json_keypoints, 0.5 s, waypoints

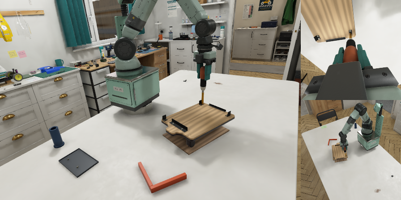R 399 70 234, 0 0 -100, -95 31 0, 34. Camera 717 -763 517, -57 71 -41, 80 59 -8
{"arm": {"points": [398.9, 70.1, 354.5, 425.0, 61.4, 234.6, 373.5, 78.4, 234.4]}}

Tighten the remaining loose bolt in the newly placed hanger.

{"arm": {"points": [399.4, 69.2, 353.0, 420.4, 62.7, 233.0, 378.4, 76.6, 233.0]}}
